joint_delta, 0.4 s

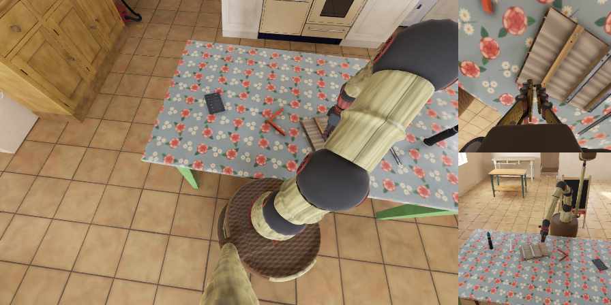R joints 53 11 36 96 -16 41 -65, 287 -435 854, -18 -7 -98, 41 -91 -1, 6. Torso joints 164. Base. Camera 30 168 1632, 39 -13 -91, -31 -95 0

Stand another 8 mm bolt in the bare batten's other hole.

R616524496492688449234498 B500500500
